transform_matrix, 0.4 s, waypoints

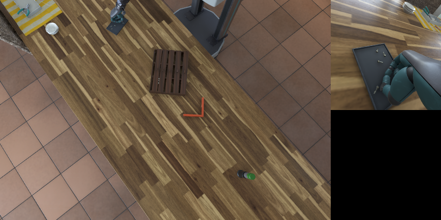R 620 -205 -4, -4 23 -97, 80 -58 -17, 0, tips 18 42 102, 20 54 101, 7 33 74, -8 29 67, -17 31 59. Base. Camera 926 781 1434, -11 -17 -98, -79 61 -2
matrix: 0.600 0.799 -0.039 0.620 0.784 -0.577 0.228 -0.205 0.160 -0.168 -0.973 -0.004; gripper: 0.000; thumb: 0.018 0.042 0.102; index: 0.020 0.054 0.101; middle: 0.007 0.033 0.074; ring: -0.008 0.029 0.067; little: -0.017 0.031 0.059
base: 0.000 0.000 0.000

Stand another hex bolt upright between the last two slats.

matrix: 0.600 0.799 -0.041 0.620 0.784 -0.577 0.229 -0.205 0.159 -0.170 -0.973 0.000; thumb: 0.018 0.044 0.102; index: 0.019 0.053 0.101; middle: 0.007 0.033 0.073; ring: -0.008 0.030 0.066; little: -0.016 0.031 0.060
